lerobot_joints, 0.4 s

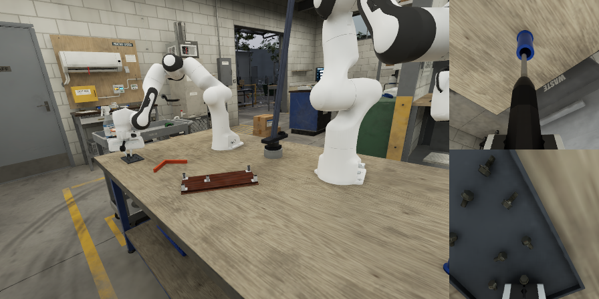R joints 114 -44 -149 114 -40 33 114, 551 -682 779, 0 0 -100, 86 -51 0, 2. L joints -57 -18 7 149 5 35 -6, 355 714 1048, 17 18 -97, -74 68 0, 28. Camera 923 667 1168, -62 -72 -30, -74 67 -7
{"right_j1.pos": 113.9, "right_j2.pos": -43.7, "right_j3.pos": -148.7, "right_j4.pos": 114.3, "right_j5.pos": -40.4, "right_j6.pos": 33.1, "right_j7.pos": 113.9, "right_grip.pos": 2, "left_j1.pos": -57.0, "left_j2.pos": -17.7, "left_j3.pos": 7.1, "left_j4.pos": 149.0, "left_j5.pos": 5.1, "left_j6.pos": 34.8, "left_j7.pos": -6.4, "left_grip.pos": 35}

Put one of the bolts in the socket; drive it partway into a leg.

{"right_j1.pos": 109.9, "right_j2.pos": -36.8, "right_j3.pos": -143.4, "right_j4.pos": 118.6, "right_j5.pos": -36.8, "right_j6.pos": 36.1, "right_j7.pos": 112.6, "right_grip.pos": 0, "left_j1.pos": -51.8, "left_j2.pos": -26.7, "left_j3.pos": 7.7, "left_j4.pos": 156.0, "left_j5.pos": 7.7, "left_j6.pos": 36.7, "left_j7.pos": -9.2, "left_grip.pos": 0}
